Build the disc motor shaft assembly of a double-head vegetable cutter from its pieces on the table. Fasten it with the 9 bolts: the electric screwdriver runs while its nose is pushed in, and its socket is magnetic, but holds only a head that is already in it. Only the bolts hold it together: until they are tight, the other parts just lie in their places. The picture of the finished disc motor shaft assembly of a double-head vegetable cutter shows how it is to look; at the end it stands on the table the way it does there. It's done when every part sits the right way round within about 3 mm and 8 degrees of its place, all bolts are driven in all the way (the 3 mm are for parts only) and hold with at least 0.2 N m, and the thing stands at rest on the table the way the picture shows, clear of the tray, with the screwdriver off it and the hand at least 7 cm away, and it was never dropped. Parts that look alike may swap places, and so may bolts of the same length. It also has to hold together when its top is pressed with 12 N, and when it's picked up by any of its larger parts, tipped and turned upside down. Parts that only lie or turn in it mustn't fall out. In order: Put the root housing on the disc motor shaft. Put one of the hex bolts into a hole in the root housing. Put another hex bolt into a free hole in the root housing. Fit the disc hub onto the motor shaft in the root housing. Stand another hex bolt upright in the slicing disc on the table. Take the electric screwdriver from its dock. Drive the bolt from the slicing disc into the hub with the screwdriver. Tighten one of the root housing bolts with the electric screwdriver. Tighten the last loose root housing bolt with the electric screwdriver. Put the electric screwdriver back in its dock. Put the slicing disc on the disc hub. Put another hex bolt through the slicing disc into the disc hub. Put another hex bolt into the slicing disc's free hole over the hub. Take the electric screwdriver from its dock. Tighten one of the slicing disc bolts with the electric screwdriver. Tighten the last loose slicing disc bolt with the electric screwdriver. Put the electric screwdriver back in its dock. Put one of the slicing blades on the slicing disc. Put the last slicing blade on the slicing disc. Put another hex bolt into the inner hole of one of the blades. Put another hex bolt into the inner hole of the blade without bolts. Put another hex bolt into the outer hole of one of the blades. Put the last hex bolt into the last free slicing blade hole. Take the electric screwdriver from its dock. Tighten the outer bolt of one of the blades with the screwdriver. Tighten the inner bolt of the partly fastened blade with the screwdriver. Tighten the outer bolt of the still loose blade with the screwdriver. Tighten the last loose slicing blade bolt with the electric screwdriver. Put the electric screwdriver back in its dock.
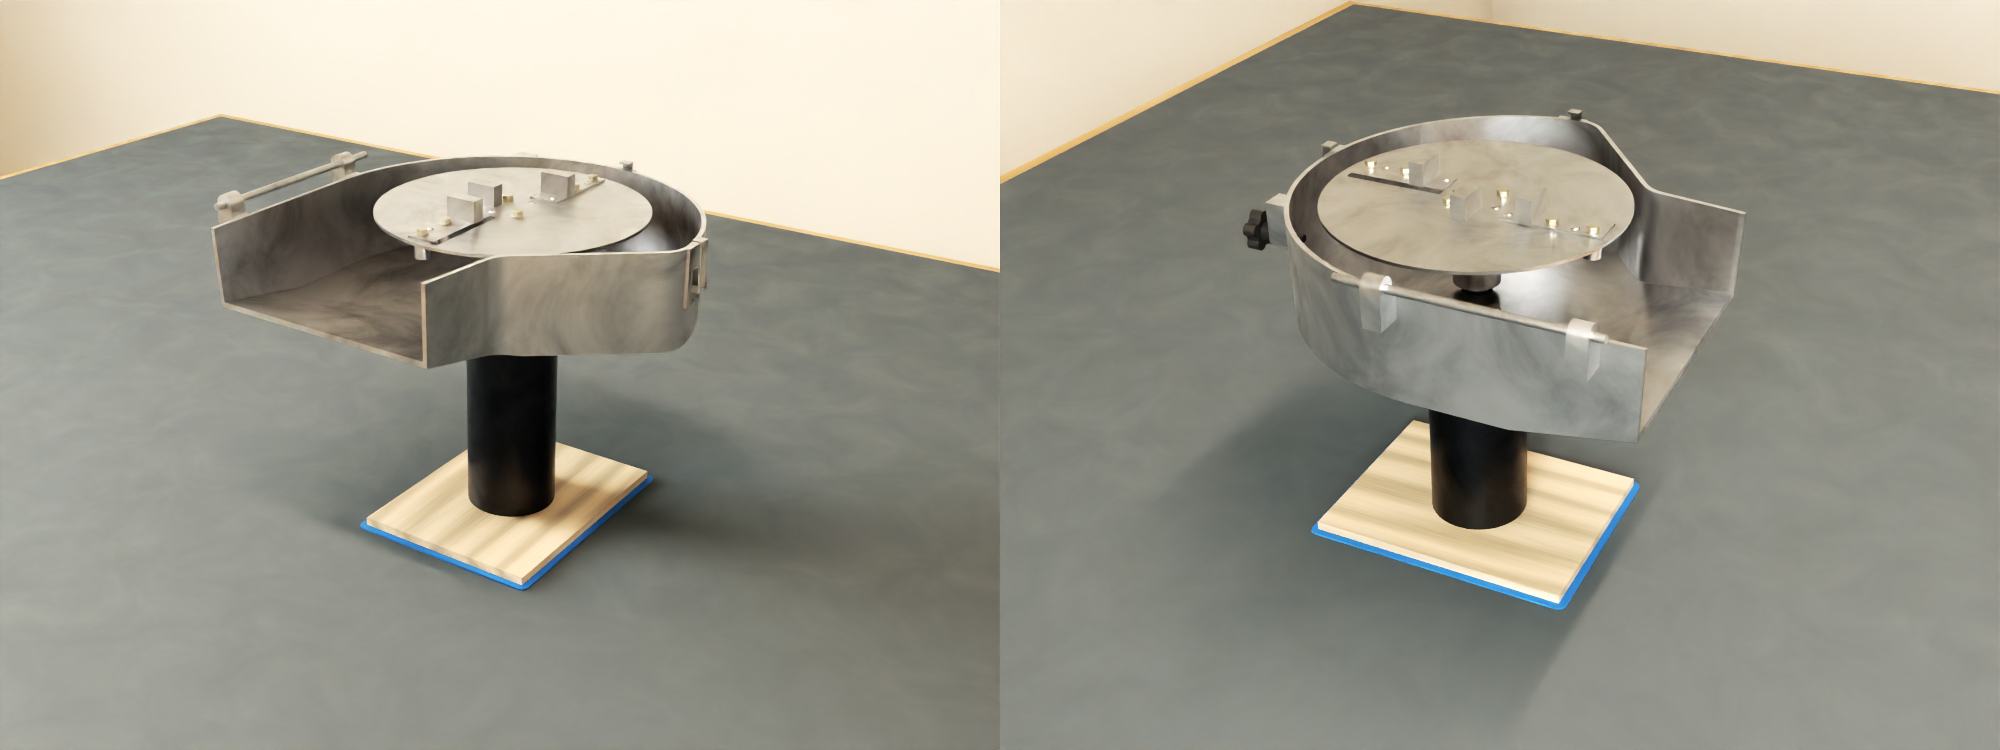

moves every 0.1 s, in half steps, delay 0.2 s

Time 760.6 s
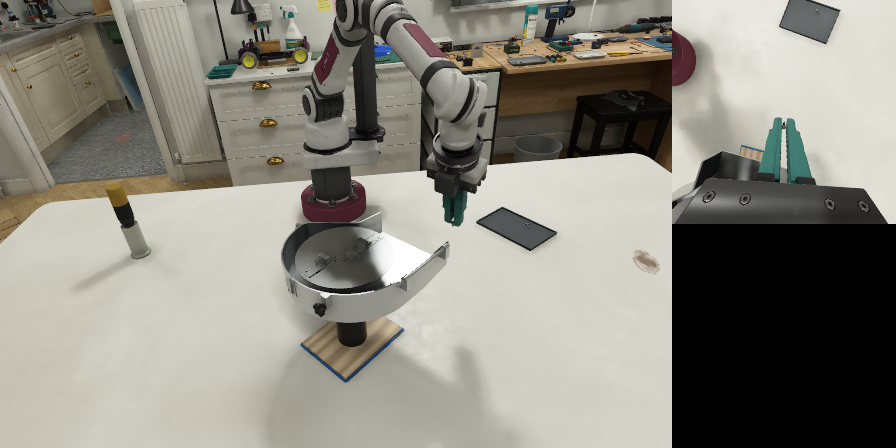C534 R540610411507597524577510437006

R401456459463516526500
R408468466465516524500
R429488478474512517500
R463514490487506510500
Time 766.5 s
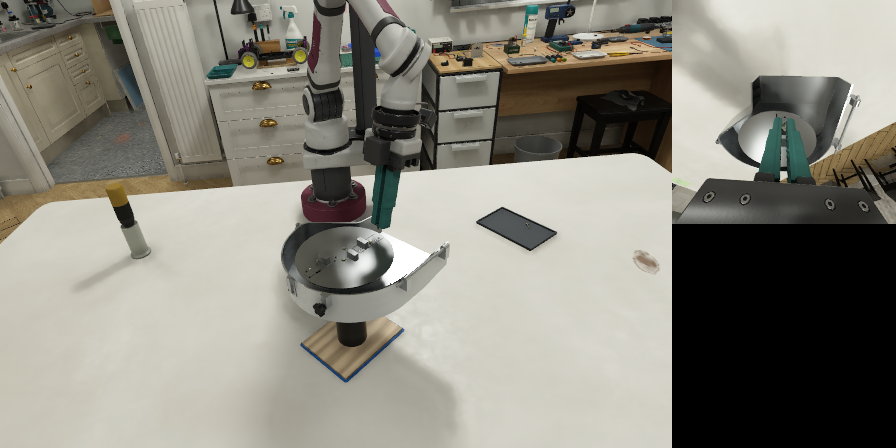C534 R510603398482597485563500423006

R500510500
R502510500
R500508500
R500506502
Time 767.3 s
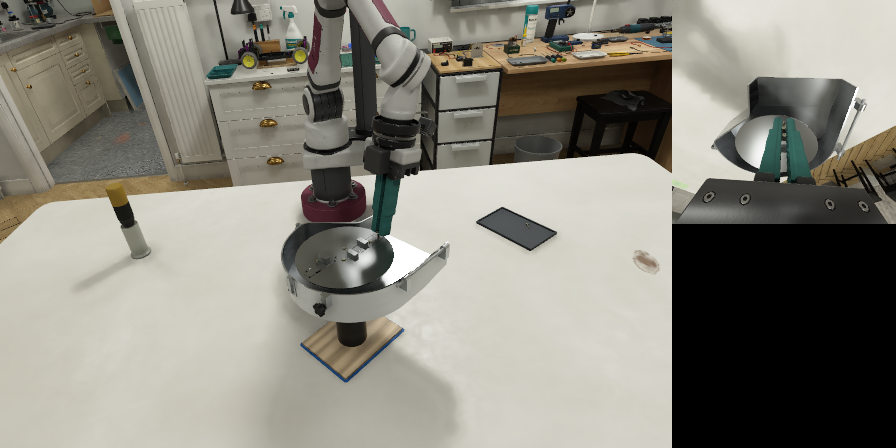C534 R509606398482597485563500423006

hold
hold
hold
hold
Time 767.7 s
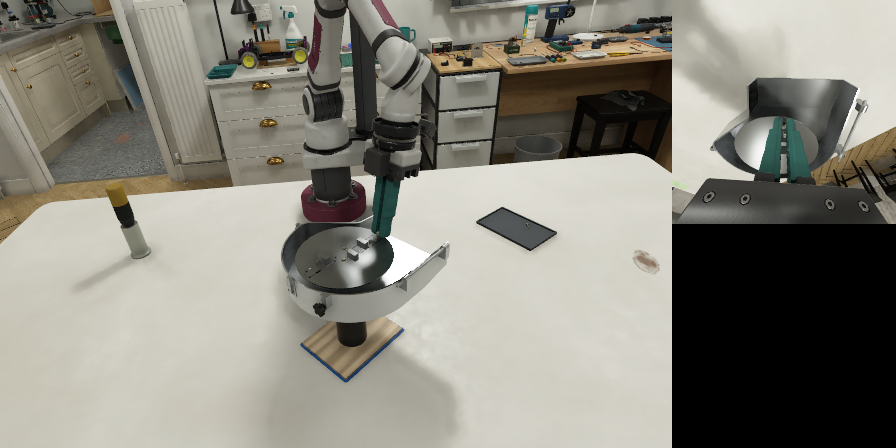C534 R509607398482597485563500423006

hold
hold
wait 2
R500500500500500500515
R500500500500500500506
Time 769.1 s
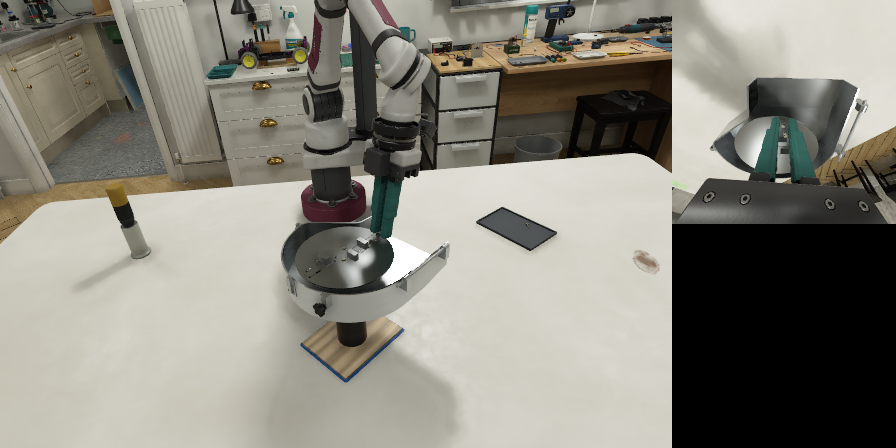C534 R509607398482597485563500423012

hold
hold
hold
hold
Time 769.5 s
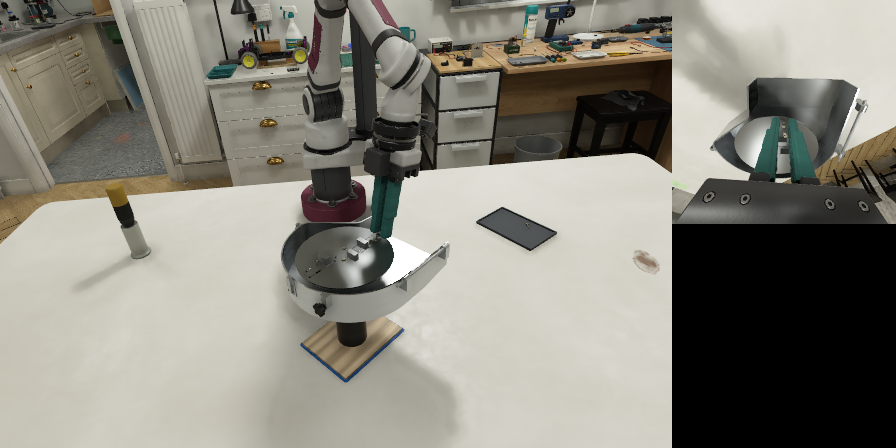C534 R509607398482597485563500423012

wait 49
R502492500
R504476500
R519472504500496500500
R547488509500490500500
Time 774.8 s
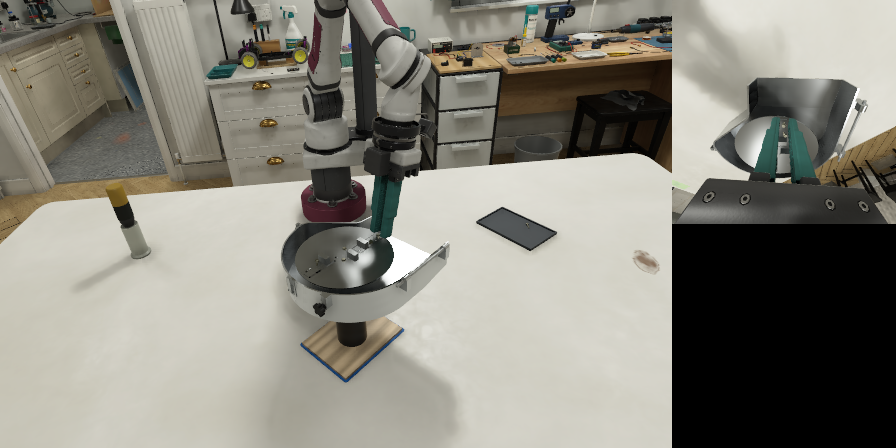C534 R510606398482597485563500423012

R572508512502484500504
R586524516502480500500
R593534521500478498500
R596538529500478498500
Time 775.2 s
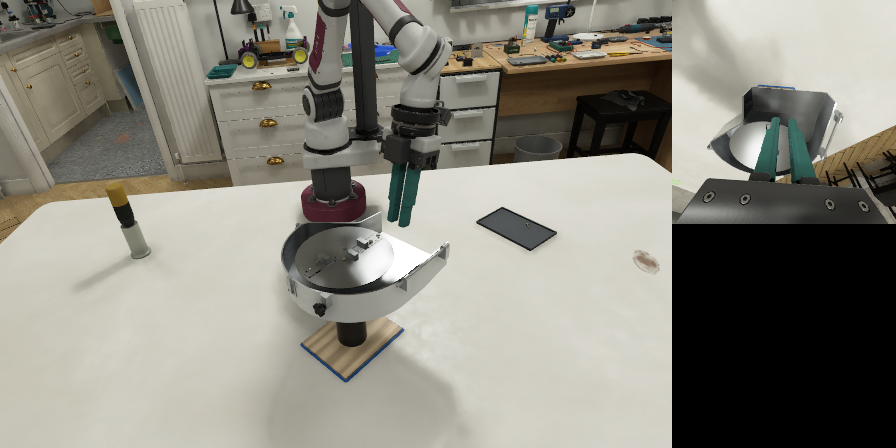C534 R519604400482597484569501427013

R595538535500478498500
R595540539500478498500
R594542546502478496500
R590542550502478496505
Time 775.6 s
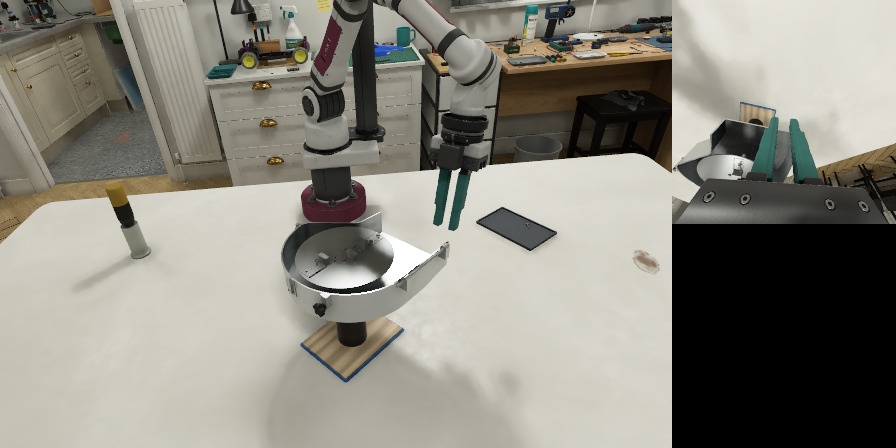C534 R539611406485597482580501439016

R585542555502478496503
R581540555502478496500
R577540558502480498500
R572540562502480498500
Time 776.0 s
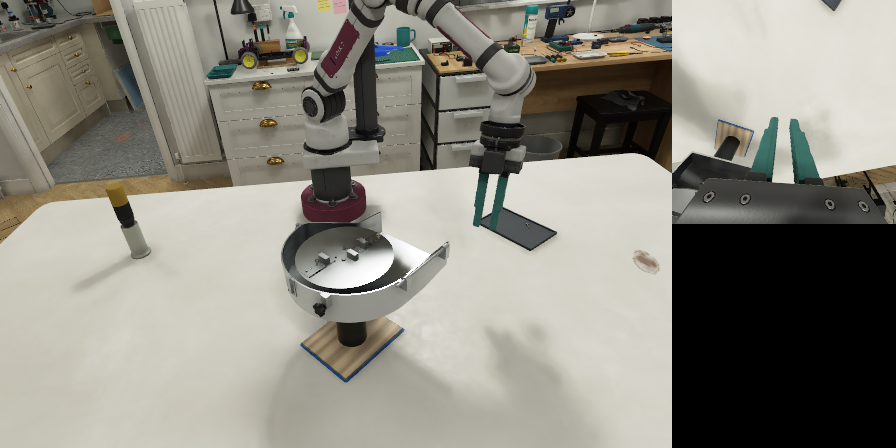C534 R559620417489597480588501453019

R570540566502478496500
R569540571502478496500
R567540573502480496504
R563542575504480498500
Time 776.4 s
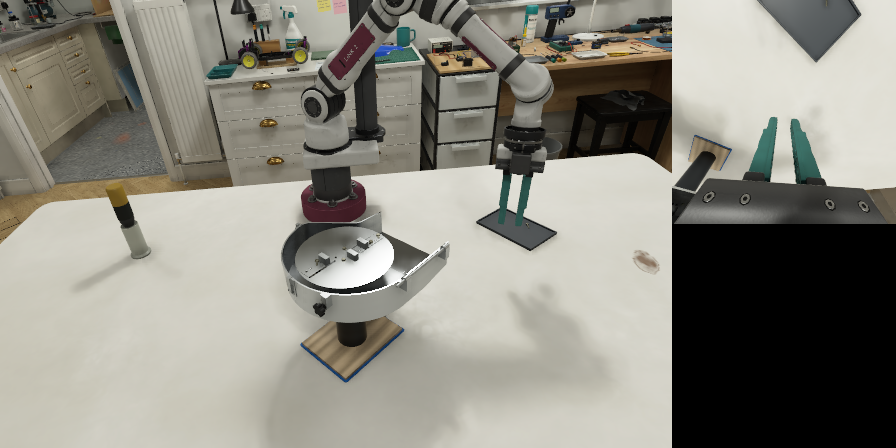C534 R575629430492597479595500468019

R557542578504480498500
R556542580502480498497
R549544577502482498500
R541544572504484496500
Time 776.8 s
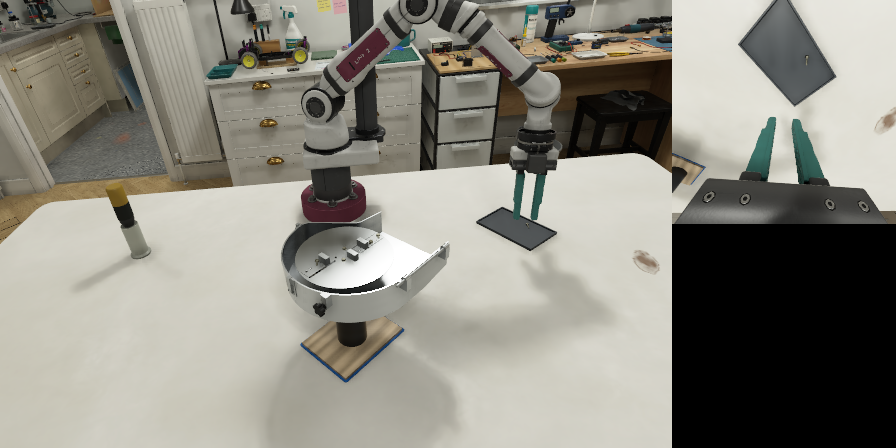C534 R588638447496598479598500483023

R529542555504488498500
R516538530502494498500
R505528511
R500514504
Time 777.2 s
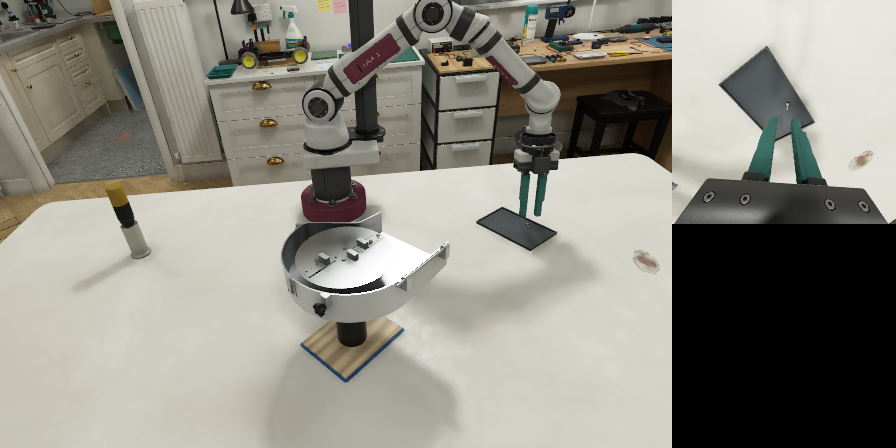C534 R597647462499598479600500494020

hold
hold
hold
hold
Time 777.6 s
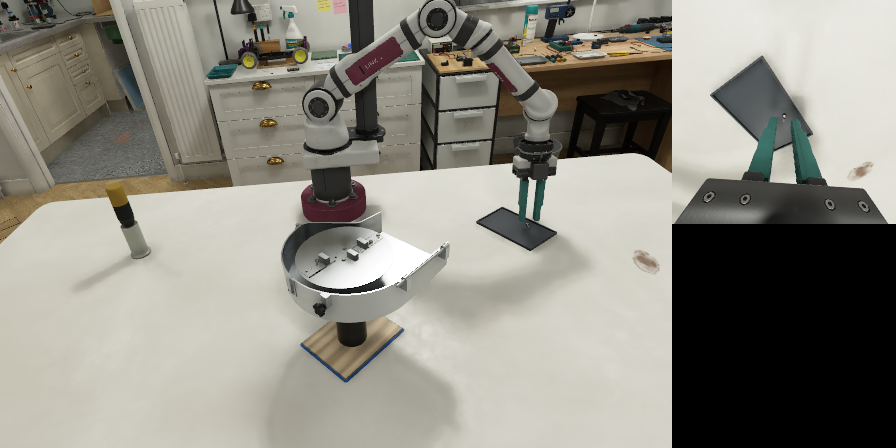C534 R597651463500598480600498495020

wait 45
R500500500500498500492
R500506498
R500512498500496500500
R500512498
R500512500
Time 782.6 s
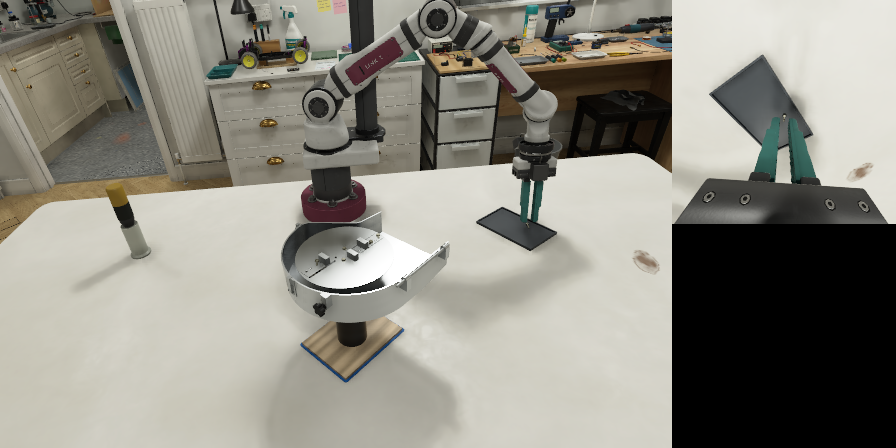C534 R597652463501598480600498496012

R500510500
R500508500
R500506500
R500506500
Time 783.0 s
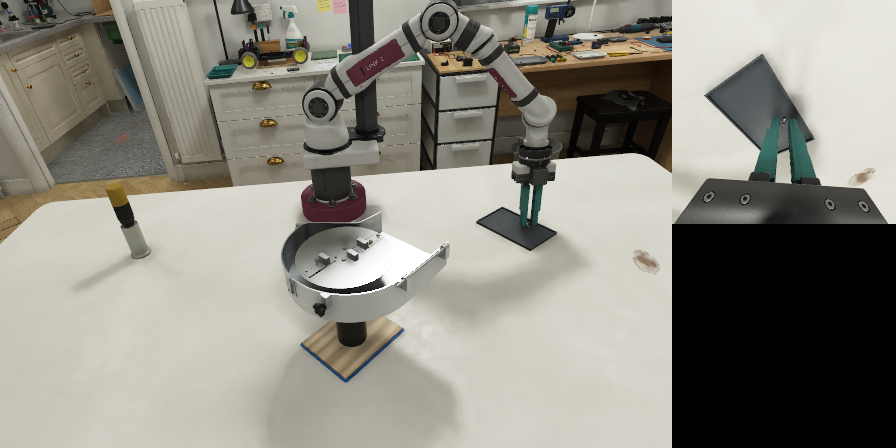C534 R597654463501598480600499497012

hold
hold
R500502500500500500488
hold
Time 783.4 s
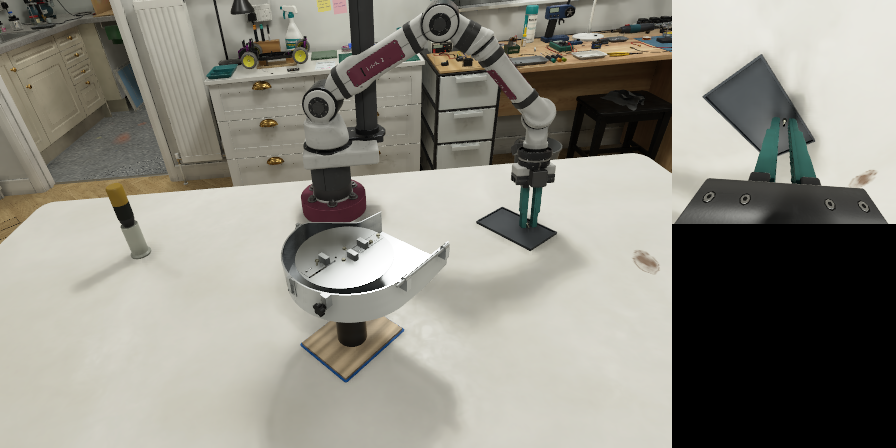C534 R597655463501598480600498497012

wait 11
R500500500
R500494502
R500488502500494500500
R500490500500476500500
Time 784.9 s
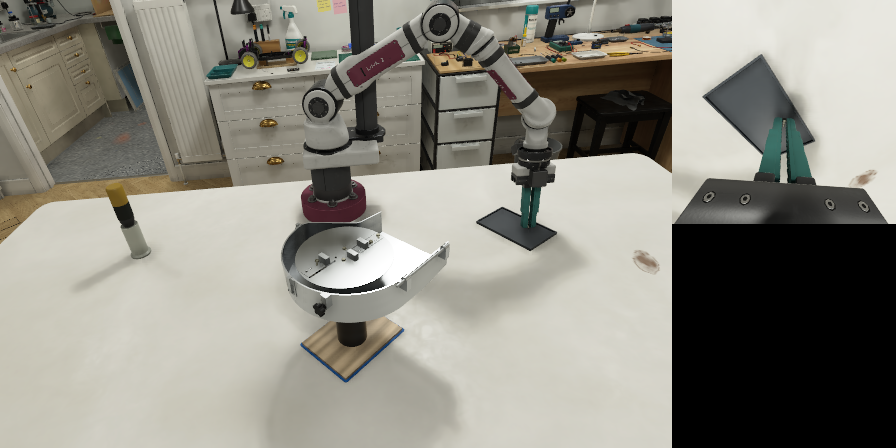C534 R597655463501598480600498497006

R502494500500456502500
R502498500500440502500
R500500500500430500500
R500498500500422500500
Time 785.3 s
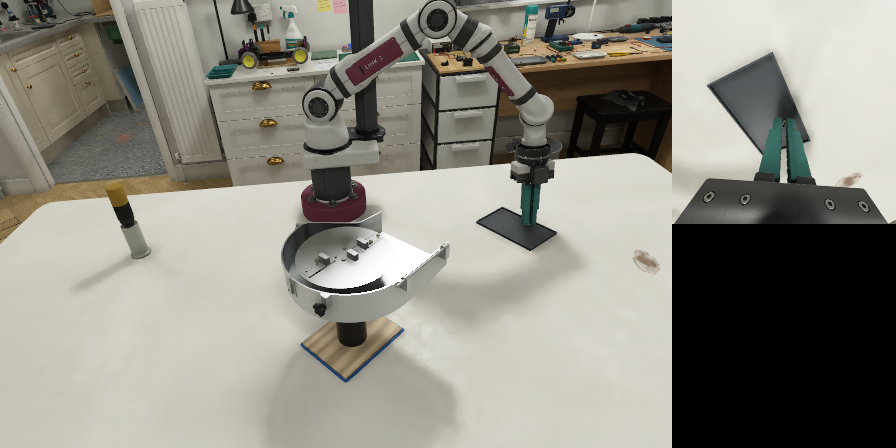C534 R597653463504598480599499515006

R500498500500418500500
R500500498502416500500
R500500500500414502500
R500500500500414500500
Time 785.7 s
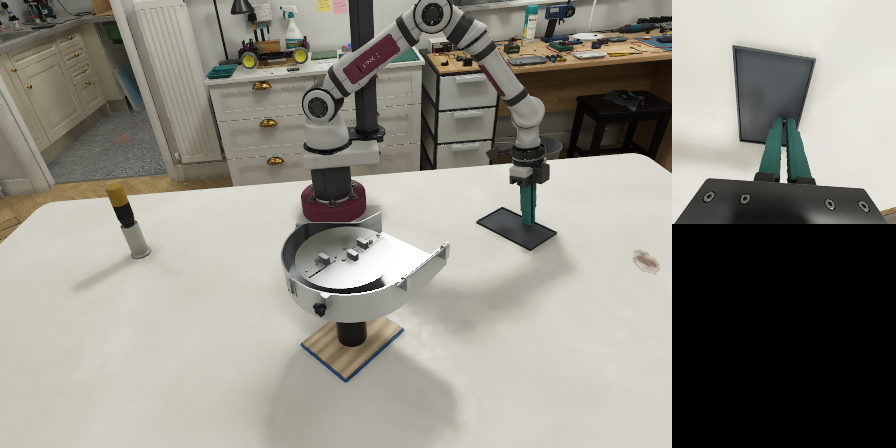C534 R596653463514598486574499567006

R498500500500414500500
R500500500500414500500
R500500502500416500500
R500502500500420500500
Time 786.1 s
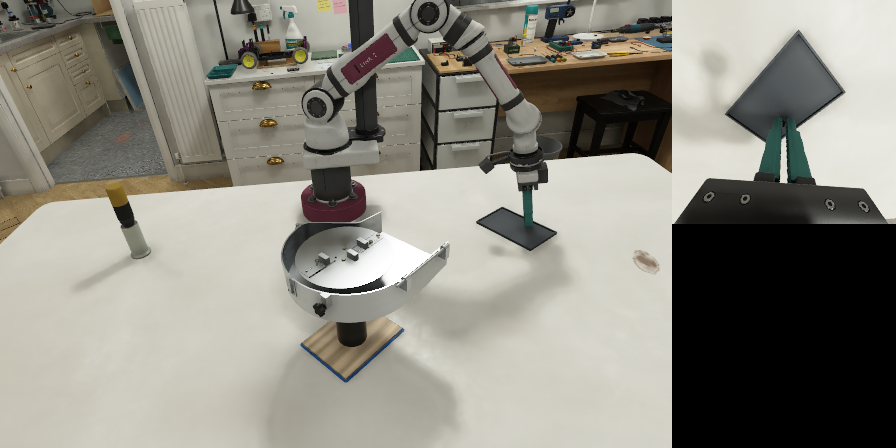C534 R595653461520598497518499598006

R500500500500424500500
R500500500500430500500
R500500500500434498500
R500500500500440498500
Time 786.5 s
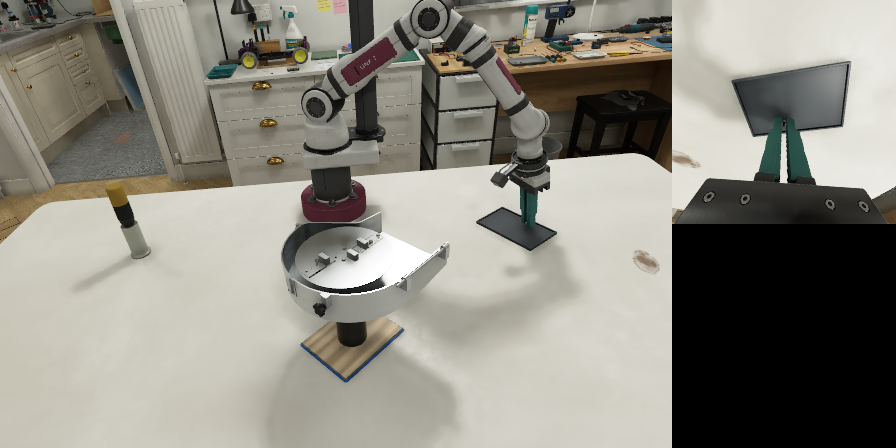C534 R595653460517598509459499591006

R500500500500446500500
R500502500500452500500
R500500500500460500500
R500498500498468500500
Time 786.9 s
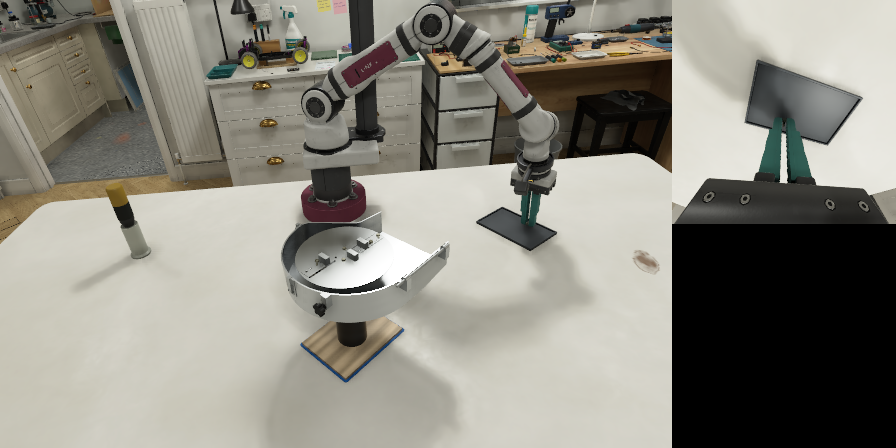C534 R596653459512598516422499563006

R500500500498476500500
R500504500500484500500
R500506500500490500500
R500508498
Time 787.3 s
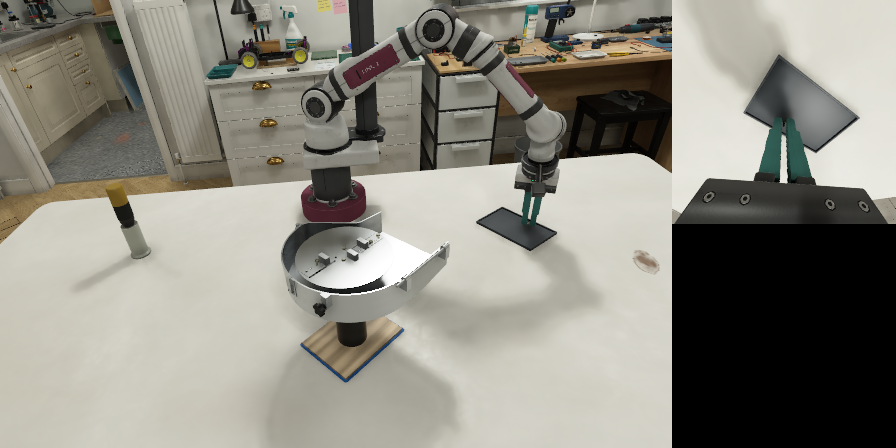C534 R596653459507598517409499541006

R500508500500498500514
R500506500500500500508
hold
hold
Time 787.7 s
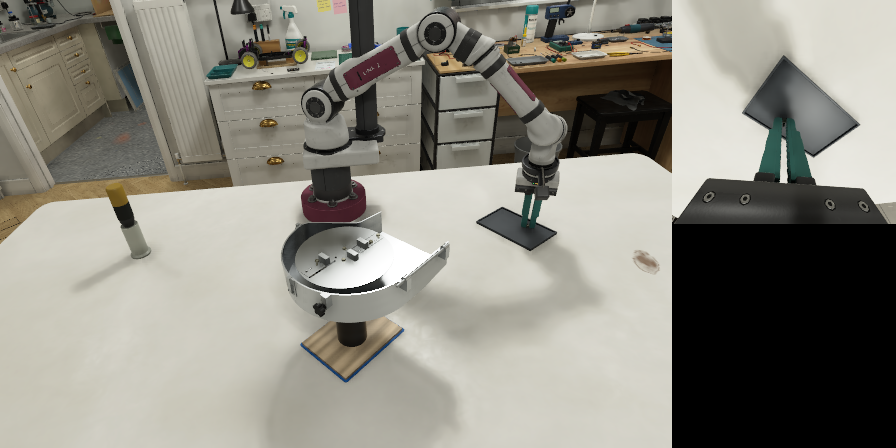C534 R596655459506598518407499537006

hold
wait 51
R498494500502504502500
R496484502506510503500
R496484502509522505500
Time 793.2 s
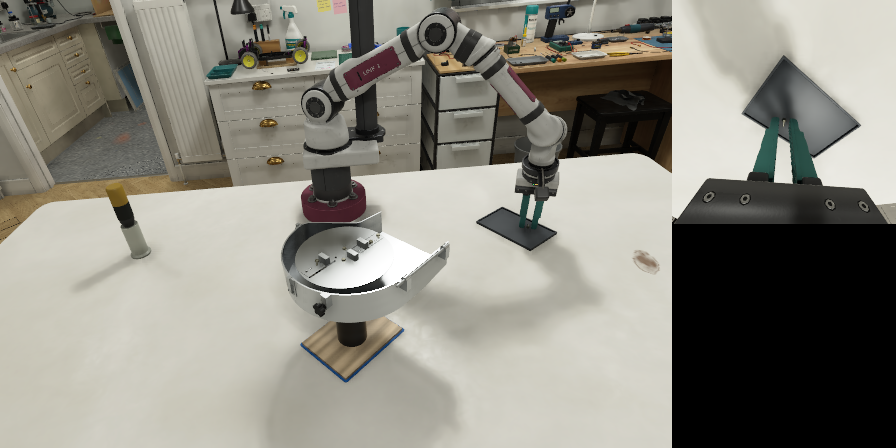C534 R596655459506598518407499537014

R498490502513534509500
R500494502516546512500
R500494500518552514500
R500494500520554514500
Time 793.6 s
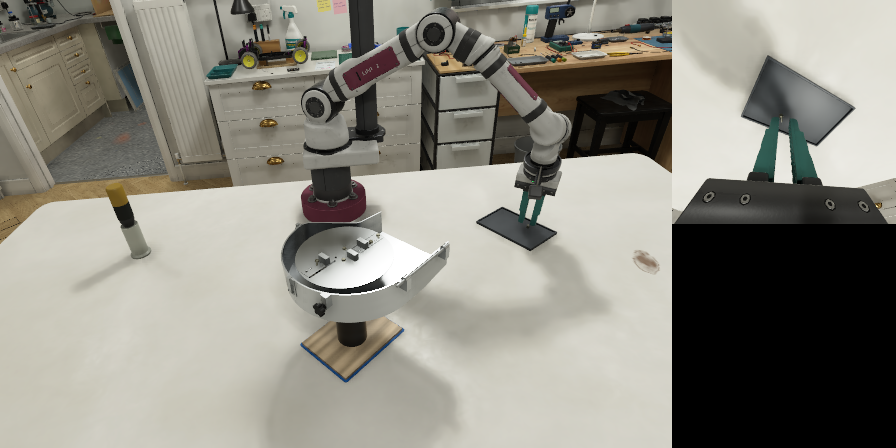C534 R595652460506597525417491555014

R504494502520554516500
R504496500520554518500
R502496500520552518500
R502494500518552520500
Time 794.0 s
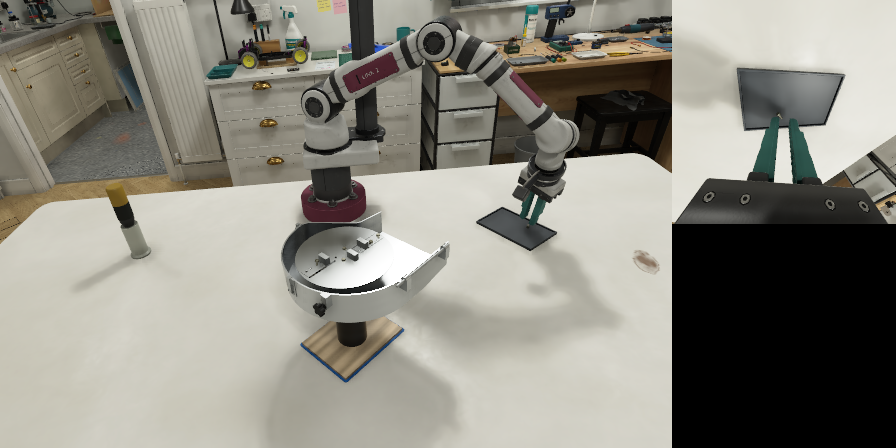C534 R595651461507593536448473581014

R502494502521552522500
R502496502521552522500
R502496500521550522500
R504496500523548524500
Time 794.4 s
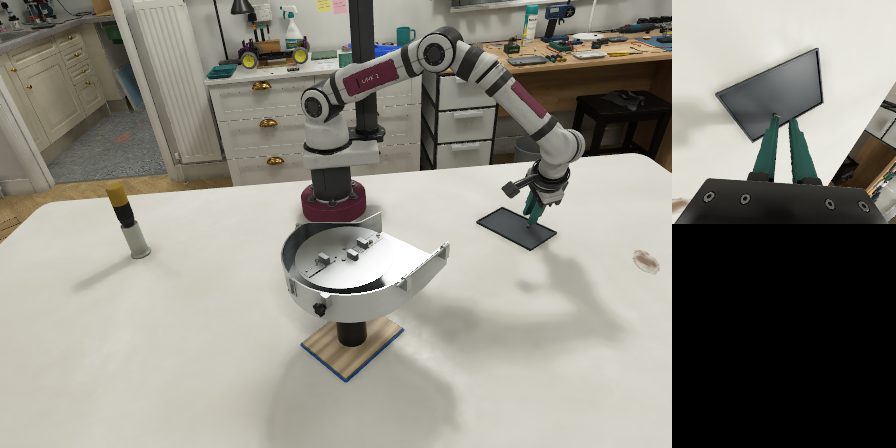C534 R595649462510588546489455588014

R502496500523548526500
R502498500523548526500
R500498502525548527505
R500498500526546529500
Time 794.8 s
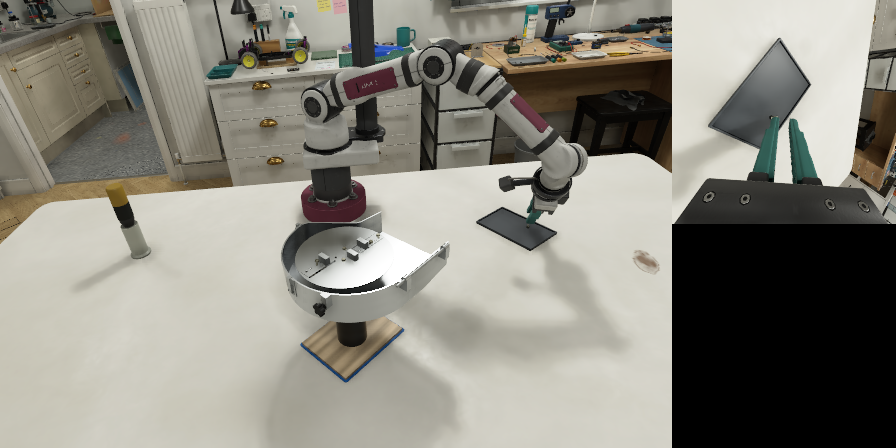C534 R596648463513581556530442576014

R500498500526544529503
R500498500526542529500
R498500502528542531500
R498500500530540533500
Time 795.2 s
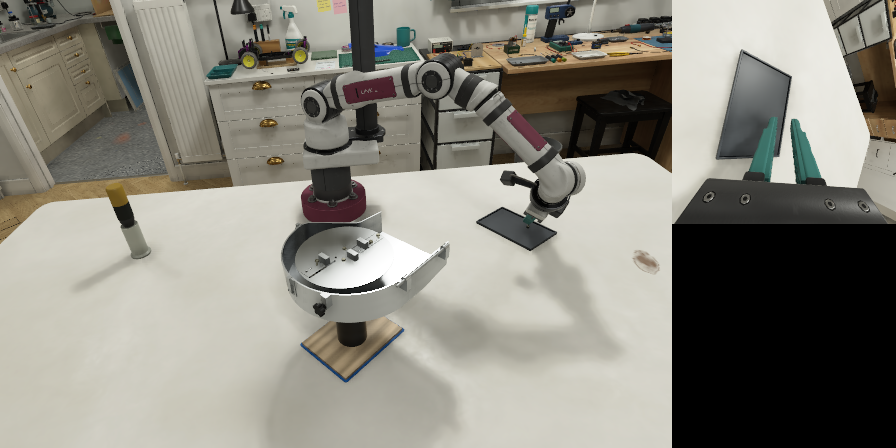C534 R596647463517573566566441547017

R498500500530540533500
R498502500530538533500
R496504498530536535500
R498502498532536535505
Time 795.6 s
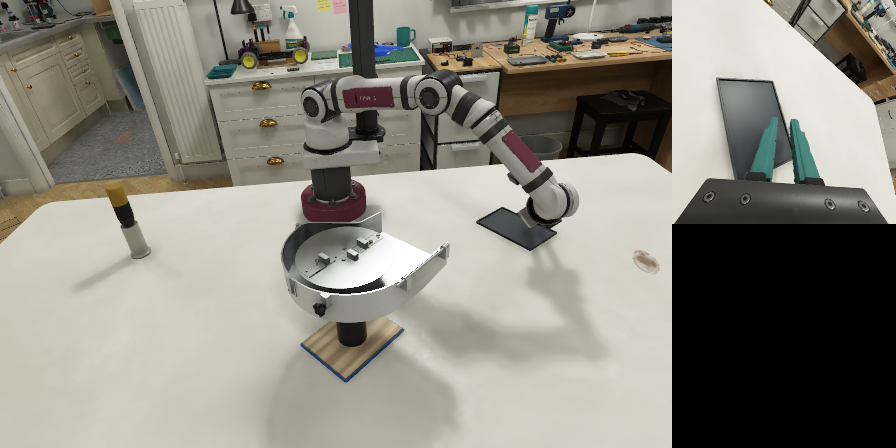C534 R597646464522562575588455511017

R500502498534534534503
R500504496532530533500
R498502496528526529500
R498504496522522520500
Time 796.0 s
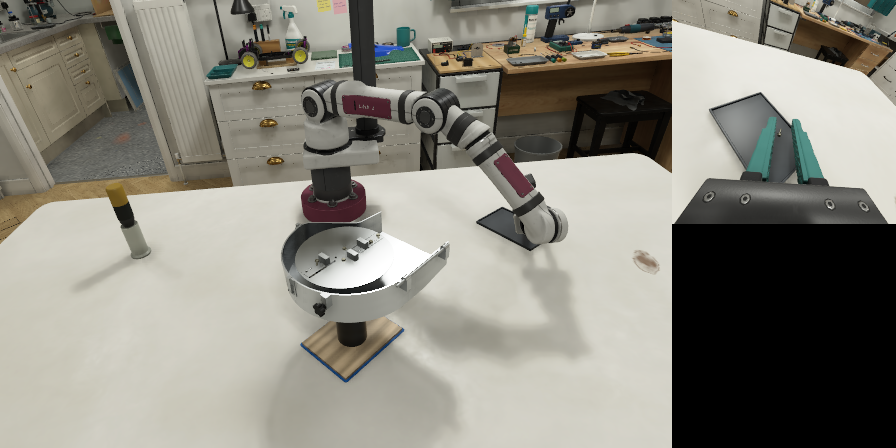C534 R597646463528549582596481478020

R502506498518516512500
R502506498511508507500
hold
R500500500
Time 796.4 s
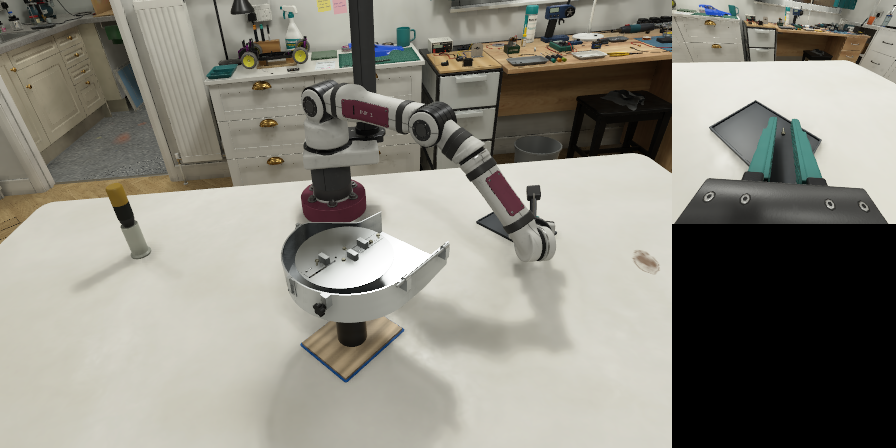C534 R598647462534540585593500463020

hold
hold
hold
hold
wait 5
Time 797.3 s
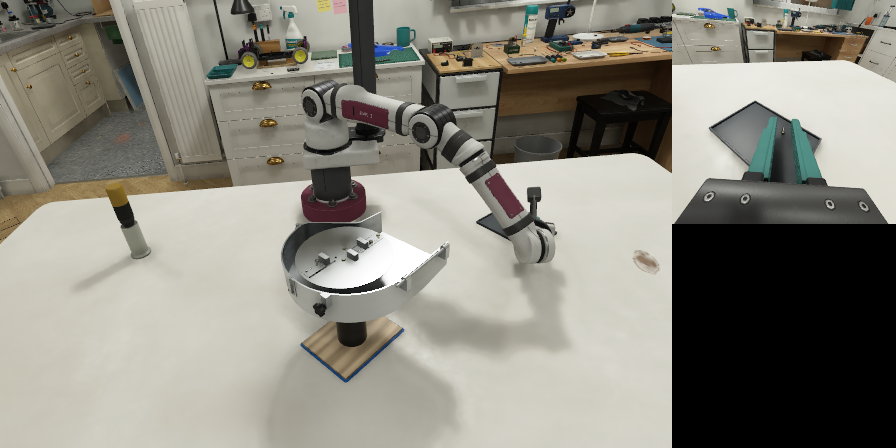C534 R598647462534540585593500463020

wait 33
R500500500500500500492
R500502500500498500500
R500506500500492500500
R500510500500492500500
R500510500500496500500
R500510500
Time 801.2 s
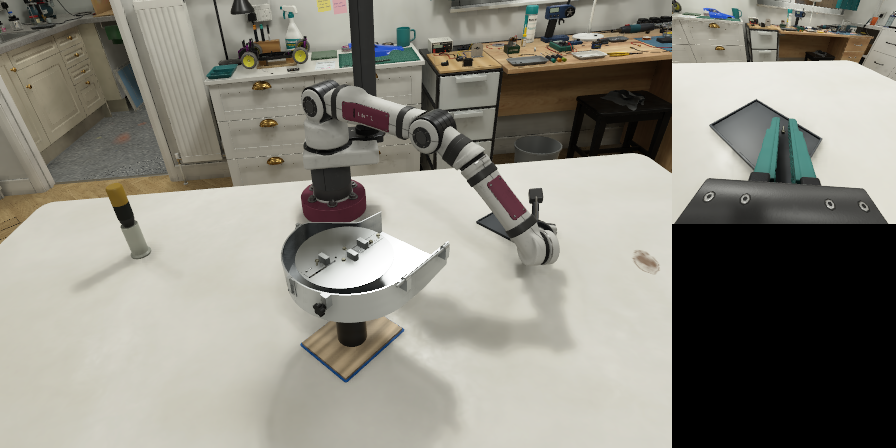C534 R598648462531540586594500466012

R500510500
R502506500
R502506500
hold
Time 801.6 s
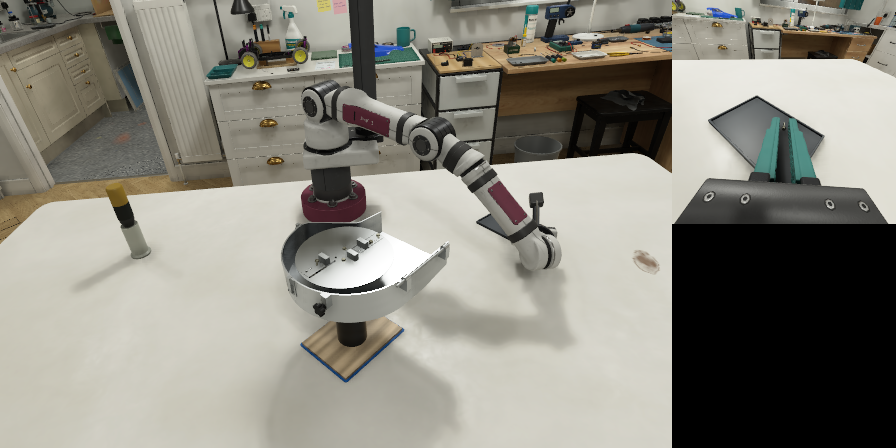C534 R598650462530540587594500467012

hold
R500502500500500500488
hold
hold
